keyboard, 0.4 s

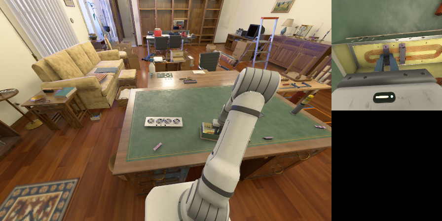R 382 674 505, 0 100 0, 98 0 -21, 15. Base. Camera 709, 0 66 75, 100 0 0

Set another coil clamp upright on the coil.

> f2 x15
